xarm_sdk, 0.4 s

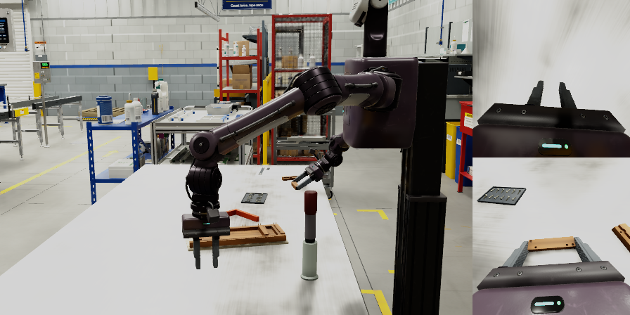R 264 -654 775, 80 16 -57, 20 -98 0, 91. L 520 482 856, 0 0 -100, 97 26 0, 31. Base. Camera 344 1623 1336, 9 -98 -19, -100 -9 -1
right.set_servo_cartesian([263.9, -653.5, 775.1, -179.9, -55.2, 11.5])
right.set_gripper_position(704)
left.set_servo_cartesian([519.8, 481.9, 856.4, -180.0, -0.1, 105.2])
left.set_gripper_position(241)
base.move(0.0, 0.0, 0.0)

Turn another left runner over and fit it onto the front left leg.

right.set_servo_cartesian([264.2, -653.1, 778.6, -179.9, -55.2, 11.4])
right.set_gripper_position(626)
left.set_servo_cartesian([519.8, 481.7, 856.4, -179.9, -0.1, 105.2])
